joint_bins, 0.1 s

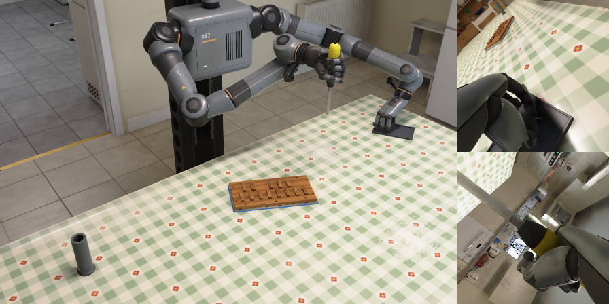R joints 54 12 -50 101 -22 -67 -27, 635 90 384, 93 -36 -2, 36 93 -1, 0, tips 38 58 105, 24 37 70, 6 36 70, -12 33 63. L joints 23 67 -21 63 109 -86 -96, 489 509 2, 0 -1 -100, -14 99 -1, 0, tips 18 -40 106, 24 -53 107, 6 -44 68, -13 -42 60. Torso joints 598. Base. Camera 1553 -823 950, -72 43 -55, 52 86 -2

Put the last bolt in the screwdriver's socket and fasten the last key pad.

128 128 128 128 128 128 128 0 128 128 128 128 128 128 128 128 128 128 128 128 127 129 129 130 129 128 130 1 128 128 128 128 128 128 128 128 128 128 128 128 128 128 128 128
